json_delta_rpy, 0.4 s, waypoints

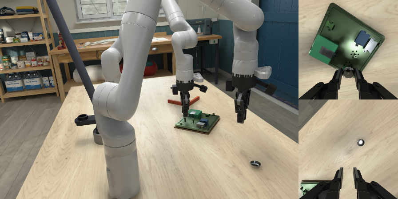R 476 -241 912, 0 0 -100, -65 -76 0, 25. L 358 33 831, -1 0 -100, -18 -98 0, 30. Camera 71 -945 1265, 12 93 -34, 99 -16 -7

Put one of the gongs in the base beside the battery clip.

{"left": {"position": {"x": -1.9, "y": 1.9, "z": -15.3}, "rotation": {"roll": -0.5, "pitch": -0.2, "yaw": 0.0}, "grip": 0.24}}
